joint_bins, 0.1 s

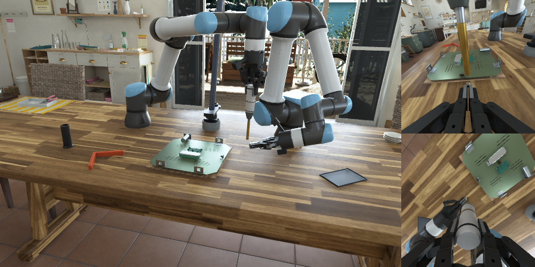R joints 55 32 53 85 90 97, 366 241 1079, 1 0 -100, -67 -74 0, 35. L joints -39 7 142 85 43 13, 372 276 846, -1 -95 -31, -99 5 -11, 2. Camera 1522 347 1338, -90 -24 -37, -26 96 1

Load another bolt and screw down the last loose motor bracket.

128 128 128 128 128 128 68 129 128 128 128 127 132 0
